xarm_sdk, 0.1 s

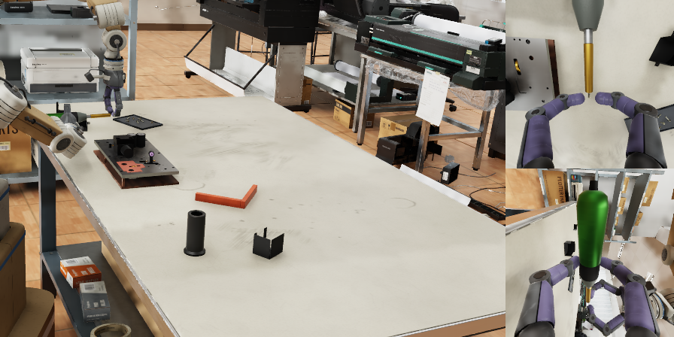R 307 115 848, -27 96 -1, -1 0 100, 27, tips 0 -22 145, 0 22 146. L 429 190 847, 0 0 -100, -50 86 0, 14, tips 0 16 130, 0 -15 131. Base. Camera 806 -1965 1457, 3 94 -33, 100 0 8
right.set_servo_cartesian([306.9, 115.0, 848.2, 90.4, 0.6, -164.4])
right.set_gripper_position(180)
right.move_thumb(0.0, -21.5, 145.4)
right.move_index(0.0, 21.8, 146.4)
left.set_servo_cartesian([428.8, 189.8, 847.2, 179.8, -0.2, -149.7])
left.set_gripper_position(93)
left.move_thumb(0.0, 15.8, 130.1)
left.move_index(0.0, -14.6, 130.7)
base.move(0.0, 0.0, 0.0)

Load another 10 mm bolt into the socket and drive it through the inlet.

right.set_servo_cartesian([302.6, 113.2, 848.7, 90.4, 0.6, -164.4])
right.set_gripper_position(80)
right.move_thumb(0.0, 6.1, 133.0)
right.move_index(0.0, -18.4, 124.5)
left.set_servo_cartesian([437.5, 194.0, 847.8, 179.8, -0.2, -149.8])
left.set_gripper_position(91)
left.move_thumb(0.0, 16.2, 130.1)
left.move_index(0.0, -14.6, 130.9)
base.move(0.0, 0.1, 0.0)
